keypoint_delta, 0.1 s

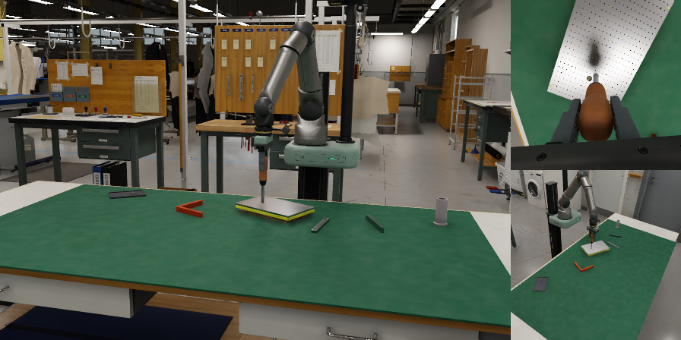R 34 359 1868, 0 100 0, -24 0 -97, 34. Base. Camera 532, 0 20 98, 100 -1 0

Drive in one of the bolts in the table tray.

R500505500494500468510500533
